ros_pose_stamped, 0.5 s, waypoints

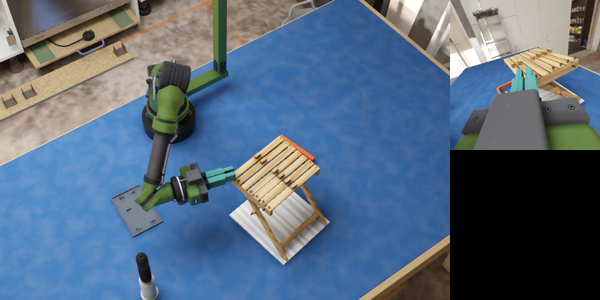R 390 -39 223, 27 96 2, 96 -27 -2, 6. Camera 1139 -574 1605, -48 33 -81, 57 82 0
pose: {position: {x: 0.3901, y: -0.0389, z: 0.2226}, orientation: {x: -0.562, y: -0.415, z: -0.566, w: 0.437}}
gripper: {position: 0.0061}

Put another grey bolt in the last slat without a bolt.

pose: {position: {x: 0.3902, y: -0.0392, z: 0.2209}, orientation: {x: -0.565, y: -0.414, z: -0.564, w: 0.438}}
gripper: {position: 0.0214}
